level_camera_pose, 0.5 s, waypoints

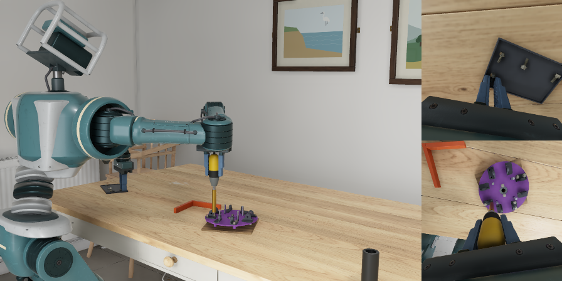R 12 352 1666, 0 100 0, 95 0 -33, 36. L -385 524 2153, 0 100 0, -50 0 86, 10. Base. Camera 543, 0 14 99, 100 0 0
R503588667500600500595500467036 L404631788500600500450500586010 B500500500

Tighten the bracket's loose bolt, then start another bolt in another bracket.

R503588667500600500595500467000 L404632789500600500450500587010
